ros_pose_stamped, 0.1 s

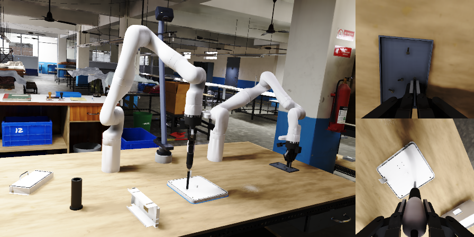R 428 -85 215, -1 2 -100, 87 -50 -2, 34. L 317 696 28, 0 0 -100, -18 98 0, 2. Camera 1456 -725 551, -86 47 -18, 47 88 8
right_pose: {position: {x: 0.4284, y: -0.0852, z: 0.2147}, orientation: {x: -0.865, y: -0.501, z: -0.003, w: 0.012}}
right_gripper: {position: 0.0342}
left_pose: {position: {x: 0.3170, y: 0.6963, z: 0.0280}, orientation: {x: -0.091, y: 0.996, z: -0.001, w: 0.000}}
left_gripper: {position: 0.0025}

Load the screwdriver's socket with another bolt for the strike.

right_pose: {position: {x: 0.4284, y: -0.0852, z: 0.2117}, orientation: {x: -0.865, y: -0.501, z: -0.003, w: 0.012}}
right_gripper: {position: 0.0000}
left_pose: {position: {x: 0.3168, y: 0.6964, z: 0.0270}, orientation: {x: -0.091, y: 0.996, z: -0.002, w: 0.000}}
left_gripper: {position: 0.0032}
